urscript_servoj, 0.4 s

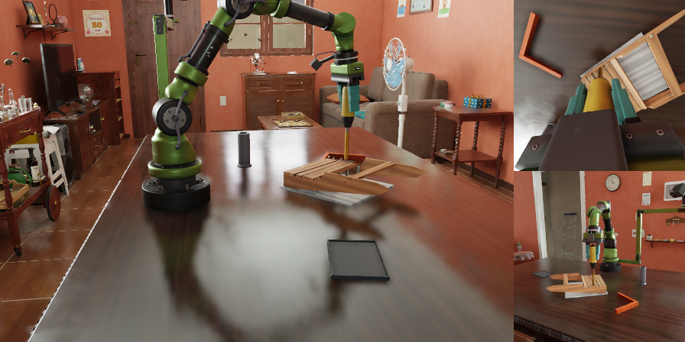R joints -12 28 4 77 -25 80 -21, 488 128 209, 13 2 -99, 25 -97 1, 37. Camera 73 -1130 382, 11 96 -27, 99 -12 -2
servoj([-0.2128, 0.4847, 0.0699, 1.3436, -0.4449, 1.4014, -0.3647])
rq_move(154)

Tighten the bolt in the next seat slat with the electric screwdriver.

servoj([-0.2169, 0.4954, 0.0700, 1.3218, -0.4491, 1.4116, -0.3651])
rq_move(182)
